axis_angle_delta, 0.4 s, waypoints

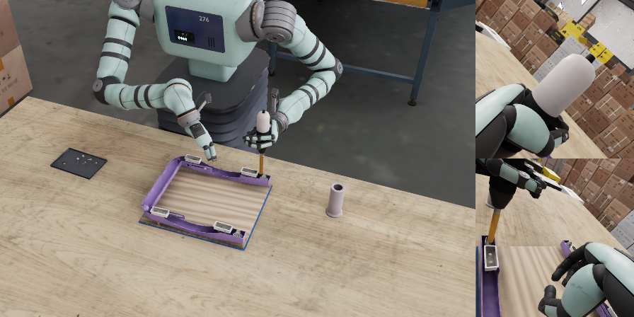R 378 172 118, -15 21 -97, 72 69 4, 3, tips 15 28 90, 15 51 92, 6 36 62. L 357 272 197, 71 -70 3, -70 -71 3, 0, tips 13 -31 102, 17 -37 103, 4 -36 101. Base. Camera 1477 688 1132, -71 -28 -64, -37 93 1

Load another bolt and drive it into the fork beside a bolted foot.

right position: 0.0 0.0 0.0; gripper: 0.3; thumb: 0.0 0.0 0.0; index: 0.0 0.1 0.0; middle: -0.1 0.0 0.0
left position: -0.1 0.1 -0.6; rotation: 0.75 0.66 -0.01 0.3; thumb: 0.6 -1.8 -0.7; index: -0.3 2.1 -1.4; middle: 0.0 0.0 0.0
base: 0.1 0.0 0.0
